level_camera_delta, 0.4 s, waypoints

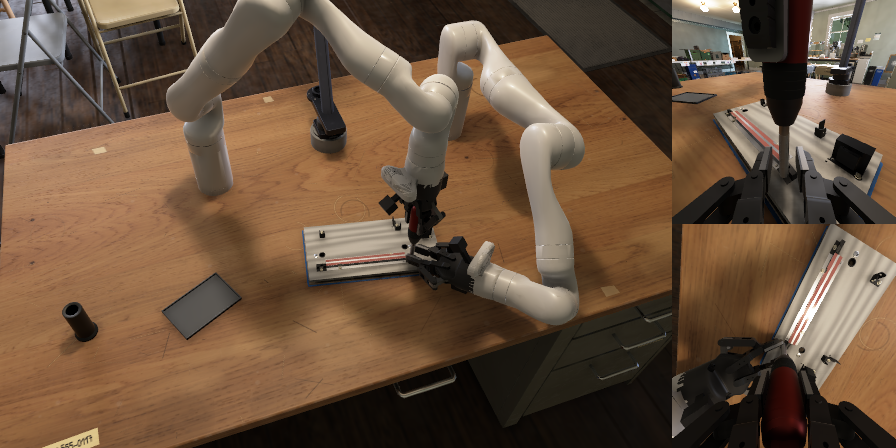R 168 940 783, 1 100 0, -55 0 84, 32. L 187 1054 772, -80 22 56, 57 -1 82, 26. Camera 1109, 0 77 63, 100 0 0

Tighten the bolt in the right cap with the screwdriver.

R500502500500500500468 L494501504500500500500
